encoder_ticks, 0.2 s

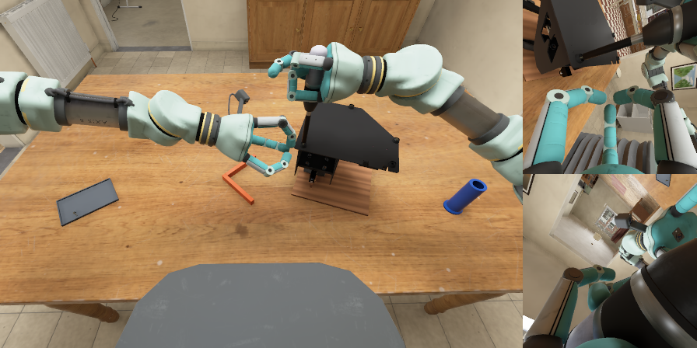R joints 68 45 -58 105 -51 41 14, 506 -22 382, 8 100 -1, -98 8 -16, 2, tips 0 0 136, -4 -3 82, 14 -16 80. L joints 98 35 -113 112 -9 15 -87, 451 -65 247, 0 -94 -34, 15 -33 93, 12, tips 0 14 133, 12 -7 133, -13 -7 133. Torso joints 329. Base. Camera 103 -1 598, 63 -1 -77, -1 -100 0
2822,2558,1383,3248,1469,2518,2209,2,0,0,136,-4,-3,82,14,-16,80,3159,2448,762,3325,1951,2221,1060,12,0,14,133,12,-7,133,-13,-7,133,329,0,0,2048

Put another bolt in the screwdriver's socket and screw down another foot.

2823,2559,1380,3250,1466,2517,2212,3,0,0,136,9,18,21,-21,2,21,3159,2448,762,3325,1951,2220,1060,12,0,14,133,12,-7,133,-13,-7,133,329,0,0,2048
